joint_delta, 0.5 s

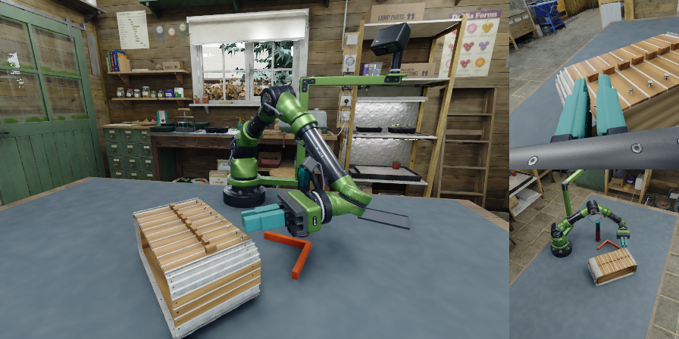R joints -32 53 11 83 -127 127 -87, 477 118 160, 41 -91 -10, -91 -42 0, 12. Camera 864 198 366, -95 -17 -26, -18 98 0

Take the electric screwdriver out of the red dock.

R585374641469723516465540
